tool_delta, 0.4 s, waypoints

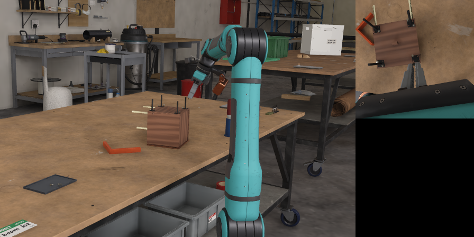R 70 338 2064, -38 92 12, 24 -3 97, 6. Base. Camera 555, 1 21 98, 100 -3 0

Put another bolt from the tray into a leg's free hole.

R489510538501501503494 B500500500
